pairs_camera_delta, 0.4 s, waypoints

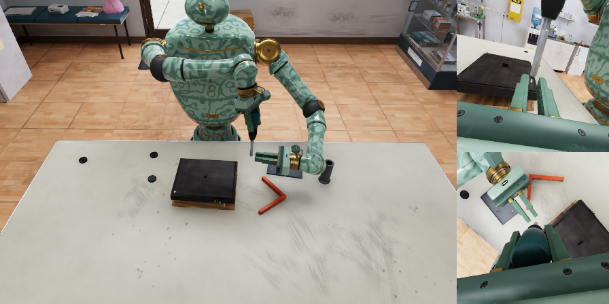R 91 -96 1146, 21 81 55, -57 56 -60, 37. L 115 19 1248, -98 -13 14, 19 -67 72, 15. Base. Camera 991, 0 -74 -68

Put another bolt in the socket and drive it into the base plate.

R: position x=-25 y=-7 z=+7 rotation rx=-0.1 ry=+0.3 rz=+0.2 grip=-37 | L: position x=+10 y=-59 z=-54 rotation rx=+0.0 ry=+0.2 rz=+0.0 | base forward=+0 left=+0 turn_left=+0.0
